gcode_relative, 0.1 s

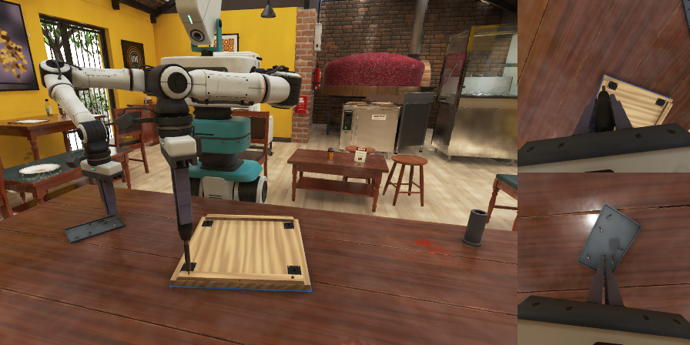R 387 -219 36, -7 1 -100, -21 -98 1, 6. L 600 164 176, -1 2 -100, -77 -64 0, 30. Base. Camera 1078 443 440, -92 -23 -31, -24 97 1

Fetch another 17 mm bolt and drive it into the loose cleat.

T1 G91 G1 X2.7 Y-0.5 Z-3.8 A0.0 B0.0 C0.5 S8.0
T2 G91 G1 X0.0 Y0.1 Z-2.6 A0.0 B0.0 C0.0 S0.0
